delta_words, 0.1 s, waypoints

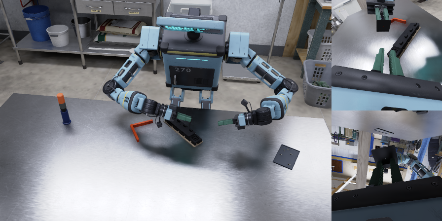R 116 976 1189, 95 25 -16, 5 39 92, 17. L 274 980 1161, -94 32 13, 29 50 82, 13. Base. Camera 1133, 0 61 79, 100 0 0

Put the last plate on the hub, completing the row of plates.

R right 31 down 30 tipnear 14 ccw 9 tipleft 27 close 17 L right 95 down 19 near 17 tipnear 26 cw 12 tipright 10 B500501500
